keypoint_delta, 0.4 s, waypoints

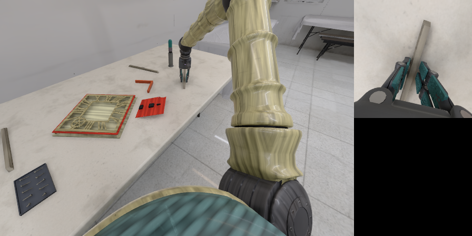R 54 481 893, 0 100 -1, -100 0 6, 25. Base. Head -37 45. Camera 1263, 0 71 71, 100 0 0

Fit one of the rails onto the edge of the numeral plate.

R501505499476500502525499499 B500500500
